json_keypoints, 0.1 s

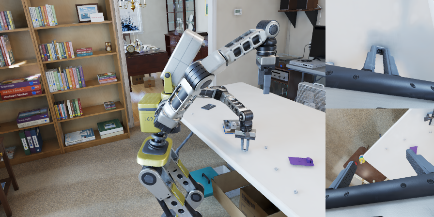R 442 -231 1277, 1 0 -100, -1 100 0, 110. L 433 139 781, 0 0 -100, -97 24 0, 17. Base. Camera 261 -1206 1580, -20 91 -37, 98 19 -8
{"right": {"points": [441.0, -231.1, 1397.2, 442.0, -295.8, 1277.1, 441.3, -165.8, 1277.4]}, "left": {"points": [432.4, 138.6, 901.5, 414.8, 143.0, 781.4, 450.4, 134.1, 781.5]}, "base": [0.0, 0.0, 0.000]}

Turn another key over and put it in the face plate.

{"left": {"points": [432.2, 138.5, 901.3, 416.5, 142.5, 781.3, 448.3, 134.5, 781.4]}}
